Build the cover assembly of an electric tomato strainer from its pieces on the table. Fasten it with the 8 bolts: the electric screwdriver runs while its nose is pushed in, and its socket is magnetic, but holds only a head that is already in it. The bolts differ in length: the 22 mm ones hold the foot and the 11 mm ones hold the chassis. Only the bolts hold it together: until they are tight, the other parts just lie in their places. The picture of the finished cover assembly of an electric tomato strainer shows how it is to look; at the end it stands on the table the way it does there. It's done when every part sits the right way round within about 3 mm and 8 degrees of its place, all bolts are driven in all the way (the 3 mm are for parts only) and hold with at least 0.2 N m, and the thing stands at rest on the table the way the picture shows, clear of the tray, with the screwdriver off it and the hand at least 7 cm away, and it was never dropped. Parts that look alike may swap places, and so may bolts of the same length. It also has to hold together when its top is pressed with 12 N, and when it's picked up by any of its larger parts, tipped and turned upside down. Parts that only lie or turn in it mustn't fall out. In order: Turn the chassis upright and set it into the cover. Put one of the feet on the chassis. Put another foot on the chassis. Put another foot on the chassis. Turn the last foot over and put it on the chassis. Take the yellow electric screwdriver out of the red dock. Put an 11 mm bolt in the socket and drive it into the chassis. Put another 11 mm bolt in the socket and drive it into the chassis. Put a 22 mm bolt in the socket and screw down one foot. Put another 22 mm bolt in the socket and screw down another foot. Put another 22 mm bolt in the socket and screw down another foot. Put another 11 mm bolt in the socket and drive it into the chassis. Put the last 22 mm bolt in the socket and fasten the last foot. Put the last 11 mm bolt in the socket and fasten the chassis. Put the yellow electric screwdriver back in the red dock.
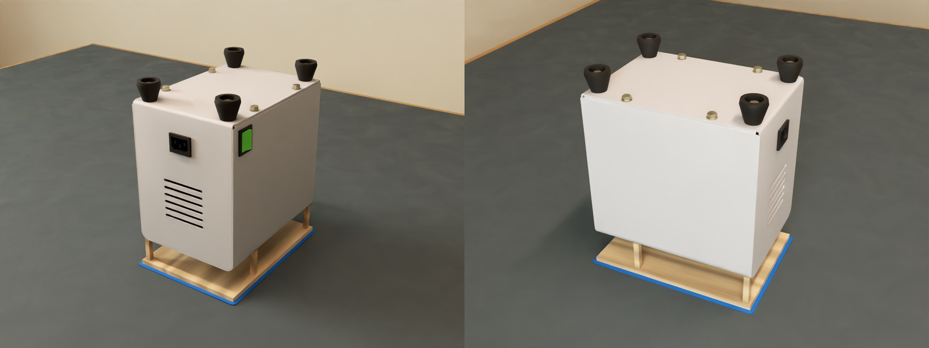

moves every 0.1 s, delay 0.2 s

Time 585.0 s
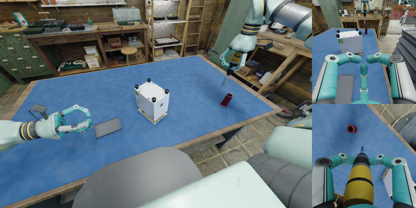C547 R600575376503600499410502457030t500470634i519509633m487513631e614528309 L439591308590519540544451425014t500515633i513492633m487493632e362584218 E481547

R543526504500506499500
R529524501
R519521500501501499500
R510515500
R506509500
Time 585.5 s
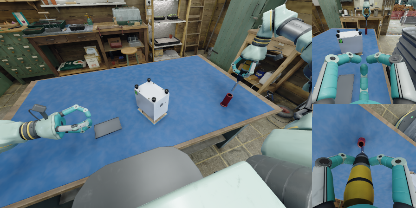C547 R620587379503600498405502467030t500470634i519509633m487513631e616536309 L439591308590519540544451425014t500515633i513492633m487493632e362584218 E481547

hold
hold
Ri482488484
hold
hold
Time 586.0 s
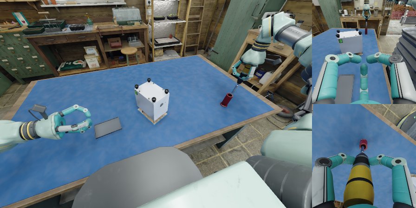C547 R622591379503600499406503467030t500470634i519509633m487513631e617539309 L439591308590519540544451425014t500515633i513492633m487493632e362584218 E481547

hold
hold
hold
R499497498m515488486
Ri482487484
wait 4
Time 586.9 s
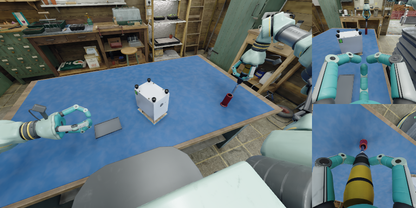C547 R622591379503600499406503467030t500469634i520508633m488513631e618539309 L439591308590519540544451425014t500515633i513492633m487493632e362584218 E481547

hold
R499498498
R499499498
R498503499
R498509500
R498515500
R499522500501500501500
R499528499
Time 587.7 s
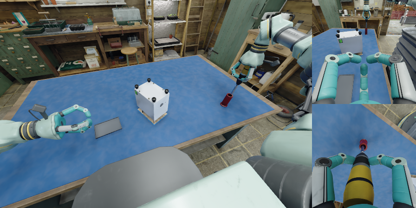C547 R622594379504600499406503467030t500469634i520508633m488513631e618540309 L439591308590519540544451425014t500515633i513492633m487493632e362584218 E481547

R499533498
R499534498
R499531498
R499527499
R499521499
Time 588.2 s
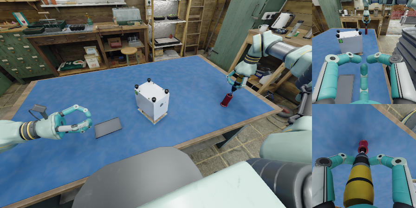C547 R622607380502600499406502467030t500469634i520508633m488513631e619546309 L439591308590519540544451425014t500515633i513492633m487493632e362584218 E481547

R499516499
R499511499
R499507498
R499503498
R499501499
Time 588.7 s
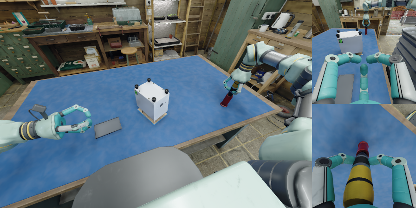C547 R622617380502600499406502467030t500469634i520508633m488513631e620550309 L439591308590519540544451425014t500515633i513492633m487493632e362584218 E481547

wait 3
Rm513487486
hold
hold
Rt500516493i482488485m513489487
R500500500t500508497i490494494m507494495
Rt500499500i499500500m500500501
Rt500498502i501501500m498501500
Rt500498503i502501500m497501500
Rt500495507i503502500m496502500
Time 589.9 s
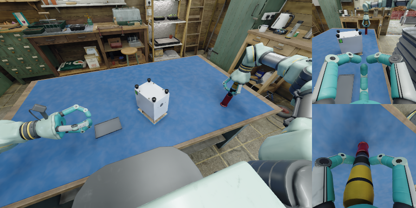C547 R622618380502600500406502467032t500468634i521508633m489513631e620551310 L439591308590519540544451425014t500515633i513492633m487493632e362584218 E481547

Rt500491510i511507503m487506502
Rt500486509i519514513m478509514
Rt500491505i515512512m480507513
Rt500497502i507507508m487503510
Rt500503500m494500504
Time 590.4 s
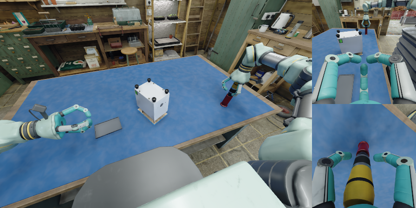C547 R622618380502600500406502467062t500456646i535518642m472520639e620551310 L440591308590519540544451425014t500515633i513492633m487493632e362584218 E481547

Rt500502499i498499500m498500501
Rt500503498
Rt500500499
Ri499500500
hold
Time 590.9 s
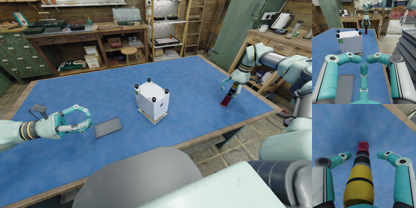C547 R622618380502600500406502467070t500458645i538522646m463522645e620551310 L440591308590519540544451425014t500515633i513492633m487493632e362584218 E481547

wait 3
R500499497
R500497497
R500491497
R500483498
R500472498
R500461498
R499452498
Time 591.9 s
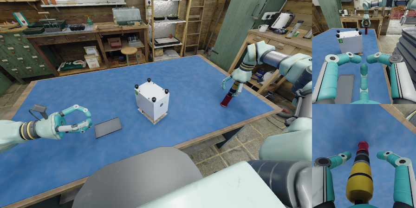C547 R622615380502600500406502467070t500457645i537522646m463522645e620550309 L439591308590519540544451425014t500515633i513492633m487493632e362584218 E481547

R500447498
R500446498
R499448498
R499455498
R499466498
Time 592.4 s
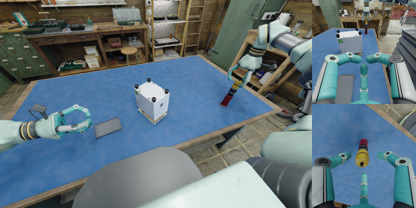C547 R622595380502600500406502467070t500457645i537522646m463522645e619543309 L439591308590519540544451425014t500515633i513492633m487493632e362584218 E481547

R499479499
R499489499
hold
hold
hold
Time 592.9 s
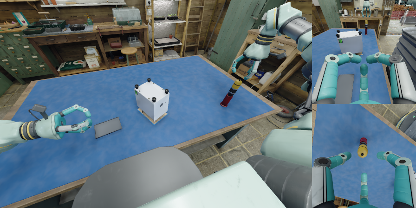C547 R622584380502600500406502467070t500457645i537522646m463522645e616536310 L439591308590519540544451425014t500515633i513492633m487493632e362584218 E481547

hold
hold
hold
hold
hold
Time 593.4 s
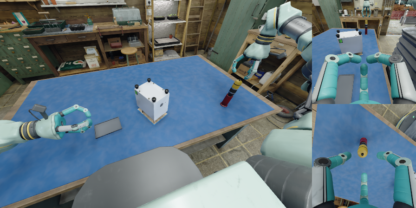C547 R622584380503600500406502467070t500457645i537522646m463522645e616536310 L440591308590519540544451425014t500515633i513492633m487493632e362584218 E481547

hold
hold
hold
hold
hold
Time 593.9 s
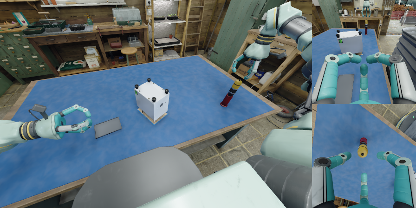C547 R622584380503600500406502467070t500457645i537522646m463522645e616536310 L439591308590519540544451425014t500515633i513492633m487493632e362584218 E481547

done
